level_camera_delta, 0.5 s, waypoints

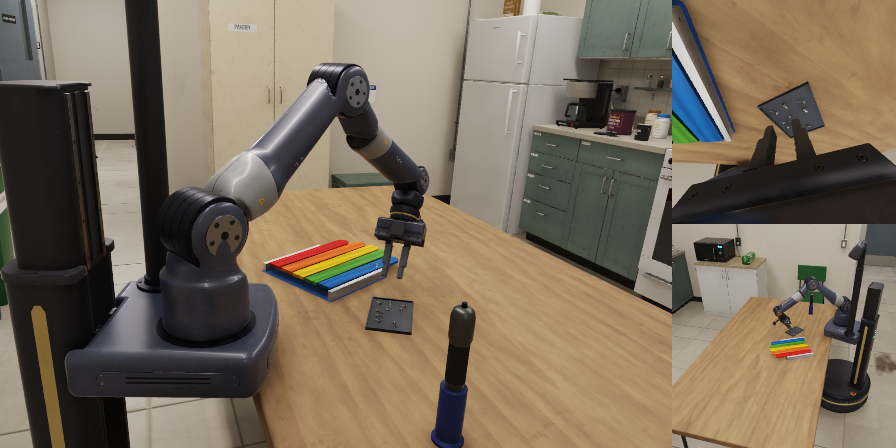R 148 448 1066, -19 86 -47, 93 1 -36, 25. Base. Camera 522, 1 30 95, 100 -4 0

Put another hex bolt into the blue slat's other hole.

R519523447457461508503 B500500500
